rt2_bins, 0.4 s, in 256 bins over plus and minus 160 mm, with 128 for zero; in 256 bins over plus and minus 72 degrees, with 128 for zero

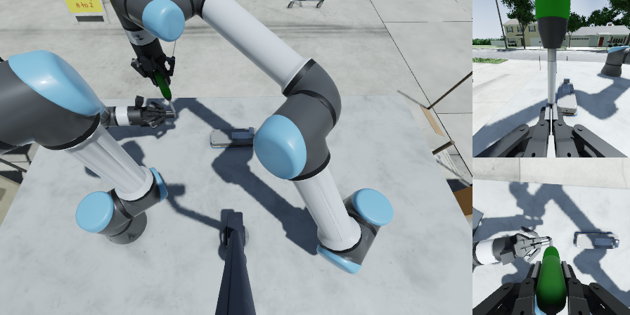R 465 241 342, 3 0 -100, 6 -100 0, 31. L 463 263 163, 19 -96 -19, -98 -19 0, 2. Camera -96 -1 845, 46 -1 -89, -2 -100 0

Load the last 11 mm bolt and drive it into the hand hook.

0 129 129 127 128 128 94 191 128 128 128 128 128 128 255
